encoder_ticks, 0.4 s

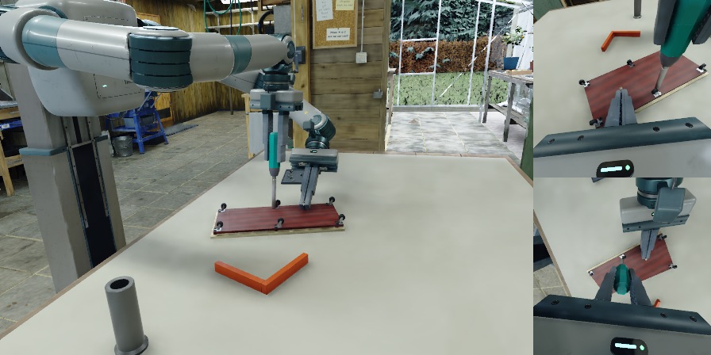R joints 80 15 -85 93 -98 97 4, 584 -15 915, -4 -8 -100, 96 -28 -2, 28. L joints 63 28 -88 74 -59 43 -71, 660 -13 792, 0 -79 -61, -100 0 0, 2. Torso joints 716. Base. Camera 882 -897 1156, -33 89 -30, 94 33 -5
2964,2217,1076,3107,933,3156,2090,28,2769,2364,1049,2888,1377,2532,1239,2,716,0,0,2048

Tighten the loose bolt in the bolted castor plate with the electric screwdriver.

2960,2244,1087,3144,929,3139,2100,0,2769,2362,1046,2885,1373,2530,1241,0,716,0,0,2048
